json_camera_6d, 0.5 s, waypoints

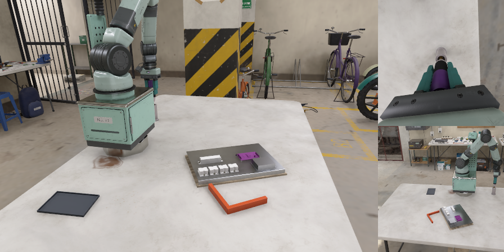R -196 -183 1400, 3 93 37, -94 -10 33, 33. Camera 1271, -2 -93 -37
{"arm": {"position": [-0.196, -0.183, 1.400], "rotation": [-0.348, 0.354, -0.868, -0.937, -0.104, 0.333], "gripper": 0.033}}

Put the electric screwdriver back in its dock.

{"arm": {"position": [-0.196, -0.158, 1.409], "rotation": [-0.348, 0.353, -0.868, -0.937, -0.113, 0.330], "gripper": 0.001}}
